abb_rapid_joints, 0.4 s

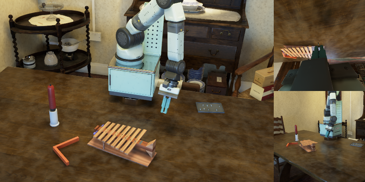R joints -56 37 -2 135 -95 24 -30, 289 214 134, 43 -11 -89, 6 99 -9, 6. Camera 1684 339 1072, -84 -16 -51, -21 98 4
MoveAbsJ [-56.3,37.1,-2.2,135.0,-94.8,23.8,-29.8], vmax, fine, tool0;
g_MoveTo 6.0;

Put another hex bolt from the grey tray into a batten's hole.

MoveAbsJ [-54.4,45.9,-7.2,130.8,-105.2,39.4,-9.0], vmax, fine, tool0;
g_MoveTo 0.0;
